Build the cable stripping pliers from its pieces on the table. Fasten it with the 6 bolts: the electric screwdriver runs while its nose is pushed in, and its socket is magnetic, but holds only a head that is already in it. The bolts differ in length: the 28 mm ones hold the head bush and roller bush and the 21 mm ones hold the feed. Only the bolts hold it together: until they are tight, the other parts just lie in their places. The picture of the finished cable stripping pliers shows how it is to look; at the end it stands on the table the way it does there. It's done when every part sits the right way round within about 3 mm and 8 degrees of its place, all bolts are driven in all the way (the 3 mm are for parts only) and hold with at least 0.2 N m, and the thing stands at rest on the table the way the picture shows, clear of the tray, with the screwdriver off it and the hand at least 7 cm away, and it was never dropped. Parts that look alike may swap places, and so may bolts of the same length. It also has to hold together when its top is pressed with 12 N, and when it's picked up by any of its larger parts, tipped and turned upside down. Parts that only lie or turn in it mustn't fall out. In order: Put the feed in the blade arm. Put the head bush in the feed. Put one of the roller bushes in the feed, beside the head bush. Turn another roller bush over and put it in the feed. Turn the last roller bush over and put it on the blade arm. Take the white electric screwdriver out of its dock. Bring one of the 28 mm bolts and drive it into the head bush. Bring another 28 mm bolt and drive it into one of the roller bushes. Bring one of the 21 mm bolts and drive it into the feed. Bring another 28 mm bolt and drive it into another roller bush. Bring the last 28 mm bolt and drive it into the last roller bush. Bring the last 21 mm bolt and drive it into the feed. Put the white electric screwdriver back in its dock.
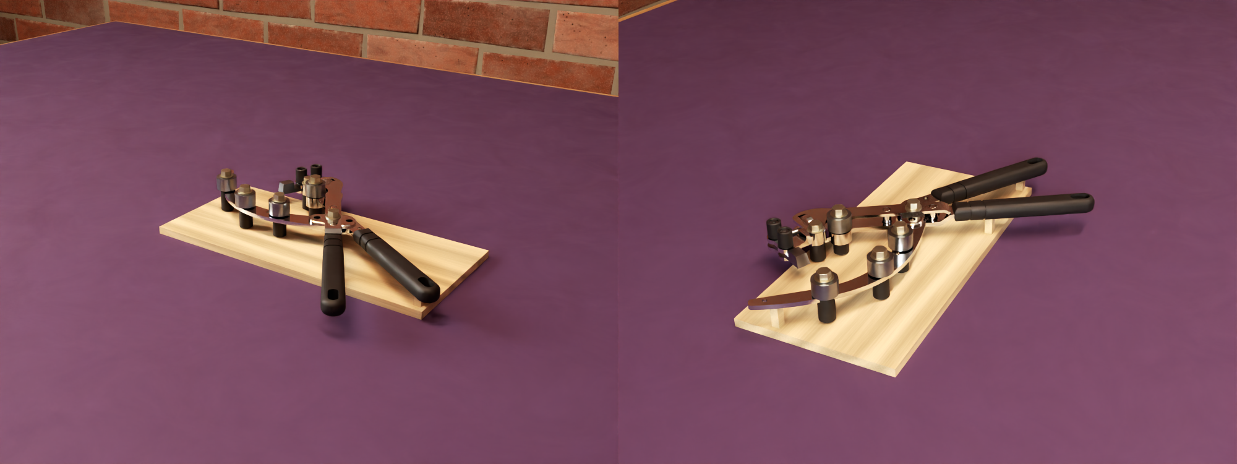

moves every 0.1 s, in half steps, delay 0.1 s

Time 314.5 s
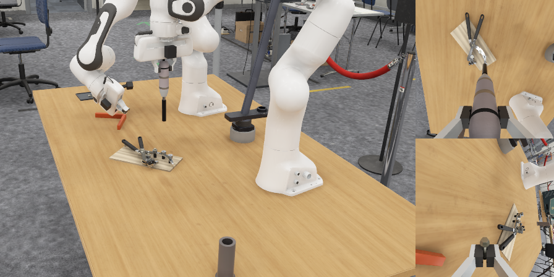C524 R426671682575556465523428434004e449543727 L467612622500600501582500557032e580529594

R563490398532526453500
R562490397533522452500
R562488397533520452500
R562488397533518450500
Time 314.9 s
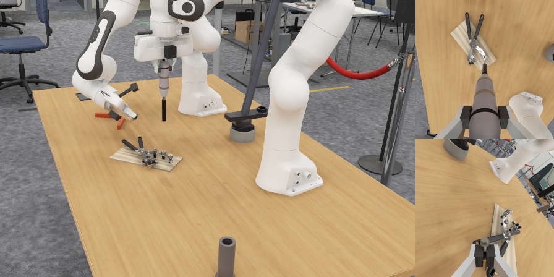C524 R438669661584537461486444418004e447548718 L467612622500600501582500557032e580529594

R562488397533516450500
R559490398535514451500
R559490402534510453500
R559490409530506457500
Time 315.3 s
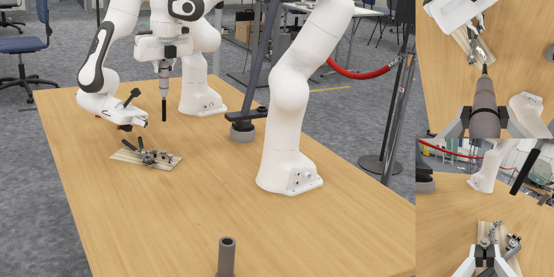C524 R451666639589516458462476411004e445556710 L467612622500600501582500557032e580529594

R558494429520504470500
R557498449511504483500
R546500468
R535502480
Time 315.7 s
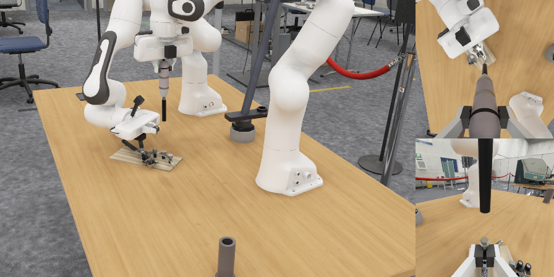C524 R462665624590502457457500410004e445562703 L467612623500600501582500557032e580529594

hold
R506500497
hold
hold
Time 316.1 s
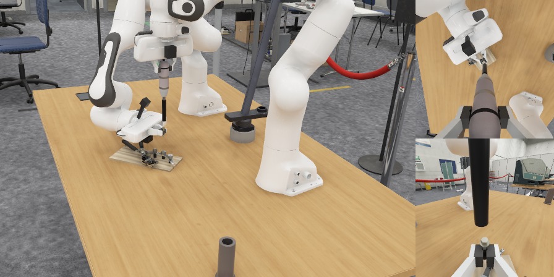C524 R467665621590502456456501410004e446562702 L467612622500600501582500557032e580529594

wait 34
L498502499
L497512496
L498524495
L497526496
